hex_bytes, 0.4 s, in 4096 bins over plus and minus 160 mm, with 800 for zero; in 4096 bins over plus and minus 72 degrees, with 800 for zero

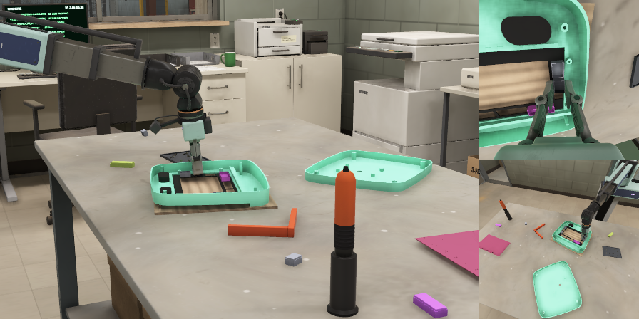R -114 433 1733, 7 98 17, -15 -16 98, 19. Base. Camera 473, 0 23 97, 100 1 0

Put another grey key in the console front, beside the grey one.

8197E980180C807800D68800800800
